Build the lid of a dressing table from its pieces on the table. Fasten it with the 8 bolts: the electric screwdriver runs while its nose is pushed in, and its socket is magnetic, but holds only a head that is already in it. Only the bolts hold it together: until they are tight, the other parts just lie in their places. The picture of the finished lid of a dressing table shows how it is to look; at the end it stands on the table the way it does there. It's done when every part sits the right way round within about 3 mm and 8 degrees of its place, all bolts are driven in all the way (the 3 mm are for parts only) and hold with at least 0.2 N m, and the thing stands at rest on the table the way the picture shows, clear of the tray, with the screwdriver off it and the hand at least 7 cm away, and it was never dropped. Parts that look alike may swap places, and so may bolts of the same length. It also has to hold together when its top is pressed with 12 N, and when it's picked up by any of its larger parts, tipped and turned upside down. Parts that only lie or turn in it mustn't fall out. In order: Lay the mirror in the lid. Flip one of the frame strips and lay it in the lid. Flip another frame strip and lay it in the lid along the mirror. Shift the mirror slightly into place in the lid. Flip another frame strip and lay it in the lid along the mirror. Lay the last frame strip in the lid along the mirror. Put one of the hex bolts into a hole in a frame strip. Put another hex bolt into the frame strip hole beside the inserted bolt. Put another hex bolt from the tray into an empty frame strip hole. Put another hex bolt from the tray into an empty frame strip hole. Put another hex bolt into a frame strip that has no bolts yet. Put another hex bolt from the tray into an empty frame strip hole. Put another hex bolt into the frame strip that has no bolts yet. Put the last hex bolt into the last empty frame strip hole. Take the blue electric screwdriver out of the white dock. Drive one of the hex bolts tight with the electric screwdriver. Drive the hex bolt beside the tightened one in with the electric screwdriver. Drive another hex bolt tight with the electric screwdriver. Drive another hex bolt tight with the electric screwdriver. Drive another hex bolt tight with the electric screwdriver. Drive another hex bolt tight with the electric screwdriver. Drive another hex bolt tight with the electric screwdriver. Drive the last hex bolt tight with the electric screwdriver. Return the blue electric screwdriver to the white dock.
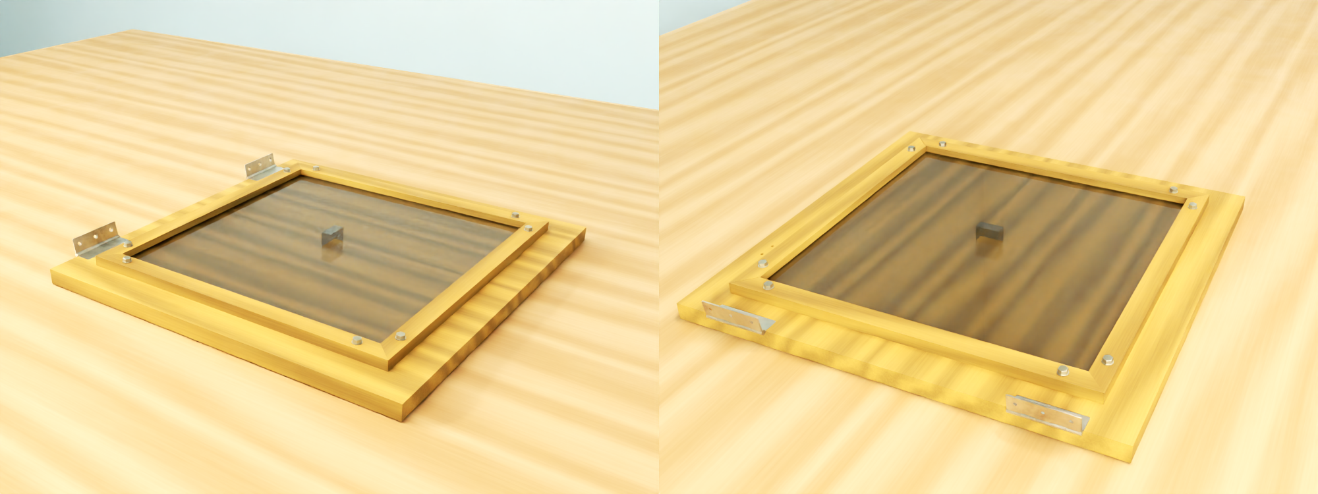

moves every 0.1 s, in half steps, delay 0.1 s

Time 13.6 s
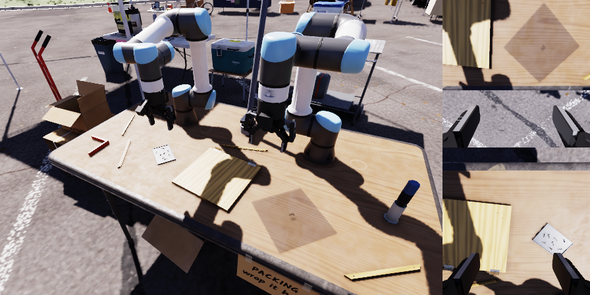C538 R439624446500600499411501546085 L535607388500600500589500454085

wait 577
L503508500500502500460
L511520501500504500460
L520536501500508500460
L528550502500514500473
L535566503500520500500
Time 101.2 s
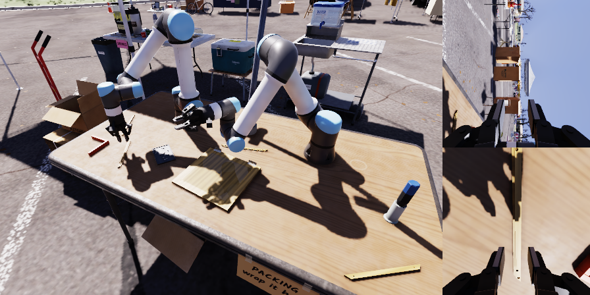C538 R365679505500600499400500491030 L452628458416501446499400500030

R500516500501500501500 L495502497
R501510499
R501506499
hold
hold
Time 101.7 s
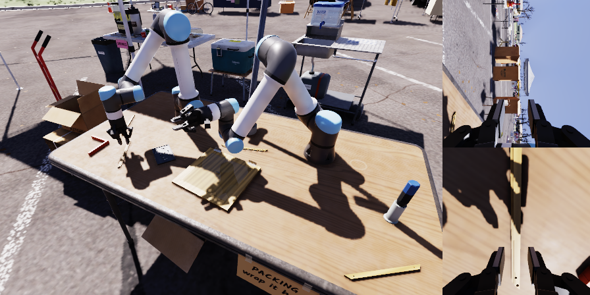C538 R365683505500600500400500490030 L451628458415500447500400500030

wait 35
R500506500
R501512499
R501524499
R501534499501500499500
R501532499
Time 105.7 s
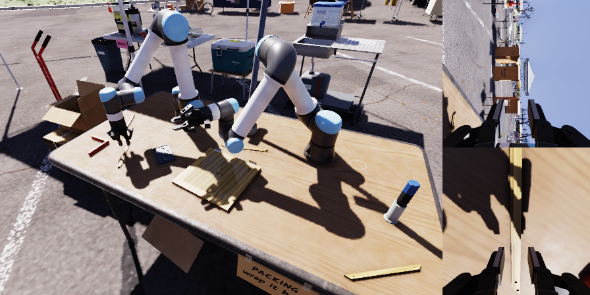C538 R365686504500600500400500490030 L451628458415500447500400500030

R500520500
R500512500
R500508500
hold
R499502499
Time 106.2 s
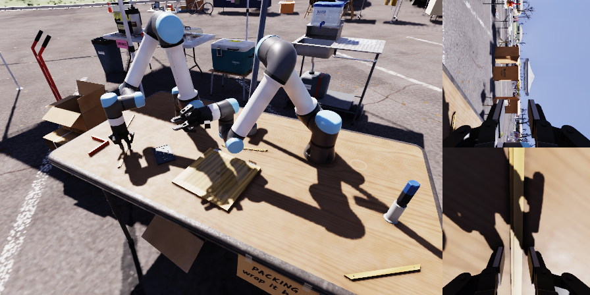C538 R365691504500600501400500490030 L451628458415500447500400500030

R499500499500500500478
R500500500
hold
hold
hold
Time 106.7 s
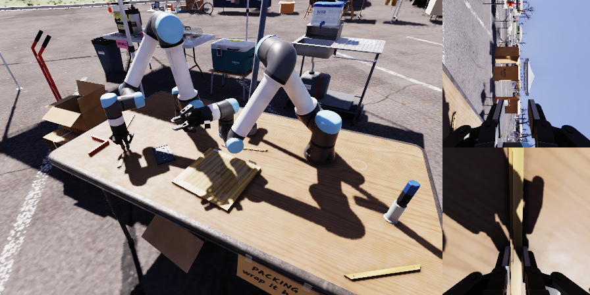C538 R365692504500600501400500490013 L451628458415500447500400500030

R500500500500500500494
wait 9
R500496500
R501482499
R501462499
R501442499500500494500
R507428493502496487500
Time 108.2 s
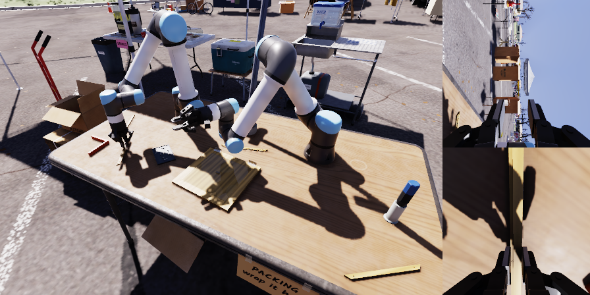C538 R366686504501600500400501490013 L451628458415500447500400500030

R524418484504492475500
R543414473506490462500
R563424462507486451500
R575436455509484447500
R578444452512484444500
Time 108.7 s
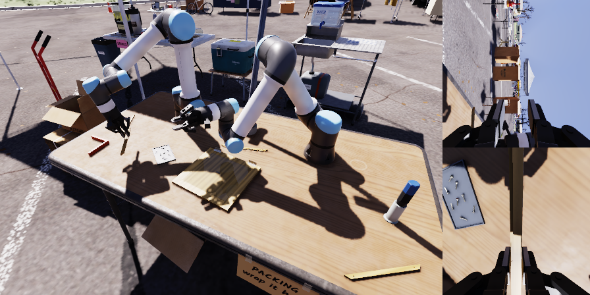C538 R376665497529595506406530482013 L451628458415500447500400500030

R576448450515484441500
R573450453517486441500
R573450453517486441500
R571450453519484443500
R572450452522484443500
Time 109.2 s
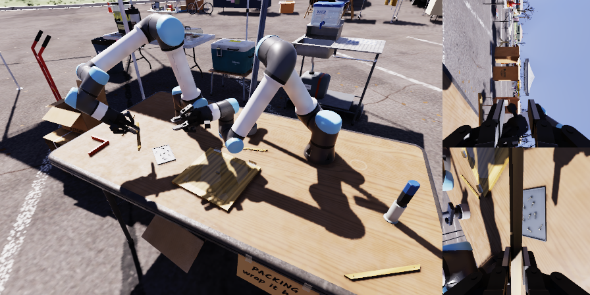C538 R397651484569568525436573477013 L451628458416500446500400500030

R575450452524484443500
R575448452526484445500
R575446449526486448500
R571450450524488455500
R559460458519490464500
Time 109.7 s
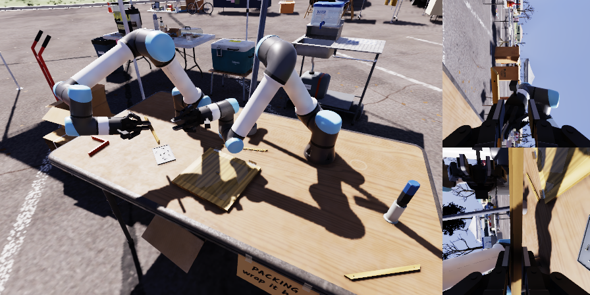C538 R418636471585524547479597489013 L451628458416500447500400500030

R547468469516494473500
R534476478512496481500
R524484484508498488500
R518490487505498490500
R512494489
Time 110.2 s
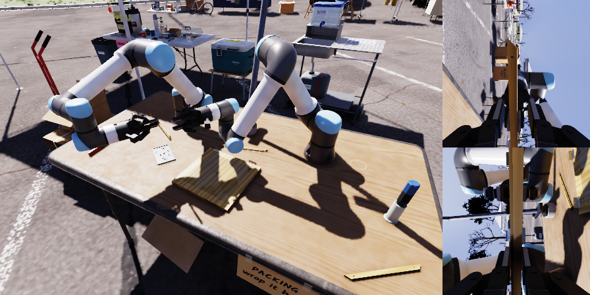C538 R428629464585503553497600499013 L451628457416500447500400500030

R506496495502500496500
R503496497
R501500499501500499500
hold
R500500500
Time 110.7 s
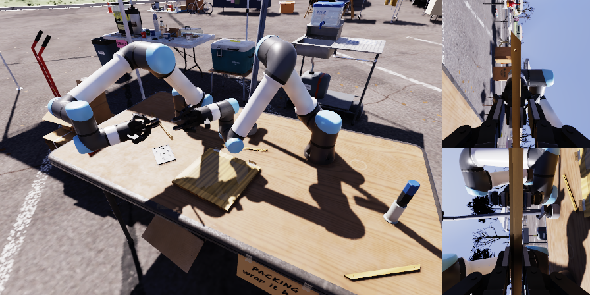C538 R429628463584500554500600500013 L451628458415500447500400500030

hold
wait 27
L497500497
L492500494
L484500491
L475500484
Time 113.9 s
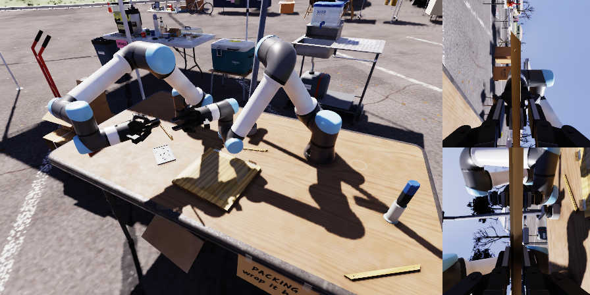C538 R429628463584500554500600500013 L450628457415500447500400500030

L474502483
L478502487
L485500492
L488500492
L492500494
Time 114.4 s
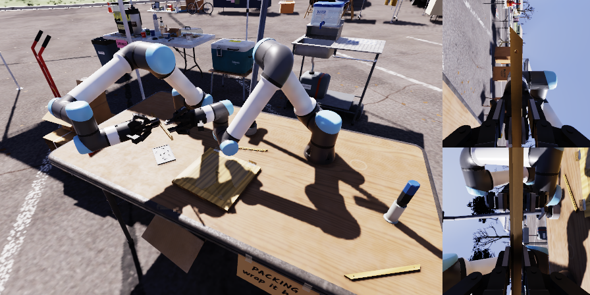C538 R429628463584500554500600500013 L444628453416500446500400500030

L496500498
L497500500
hold
hold
L500500500501500501478
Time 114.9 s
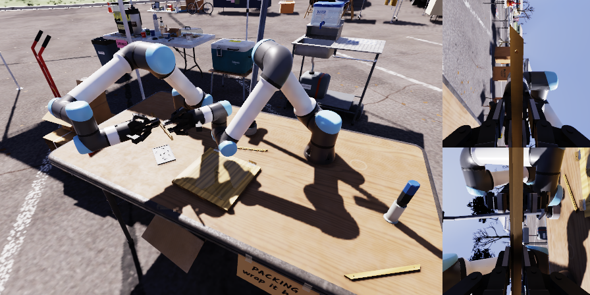C538 R429628463584500554500600500013 L443628453415500447500400500030

hold
hold
L500500500
hold
L500500500500500500494
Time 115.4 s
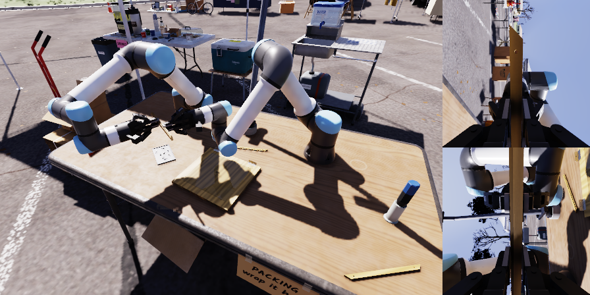C538 R429628463584500554500600501013 L443628453415500447500400499013

hold
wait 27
R500500500500500500517
hold
hold
hold
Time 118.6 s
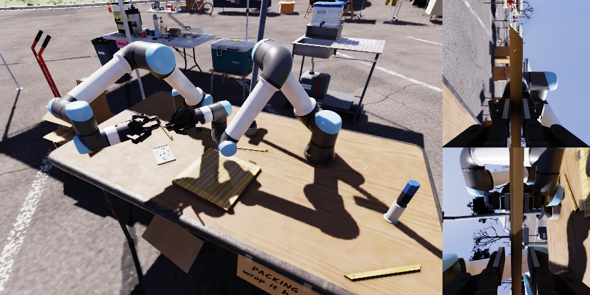C538 R429628463584500554500600501030 L443628453415500447500400499013

hold
R489500494 L511500506
R474500486 L525502513500500497500
R455506486497502503500 L543514518506498489500
R442510495494504508500 L556526520512494481500
R434520522492506515500 L570540518520490471500
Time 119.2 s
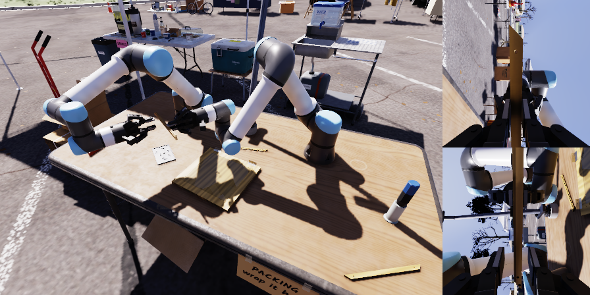C538 R424628461585501553499600500030 L448629455416504446497400498013

R435528553489508521500 L579552513526488463500
R441532572486510523500 L583556514529486458500
R446532578484510527500 L583556517532484455500
R447534579484510530500 L581554516537484454500
R447534579484510533500 L577552514538486455500
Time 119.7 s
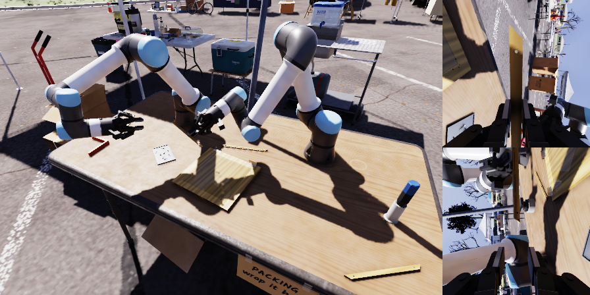C538 R407636474587522545480598490030 L469643459429541443468409474013

R450534577485510535500 L574550514538486458500
R451532574485510535500 L576548515539486460500
R452530572487510533500 L577550517541486458500
R452528572488510535500 L578552518542486460500
R452530570487510536500 L581550519542486463500
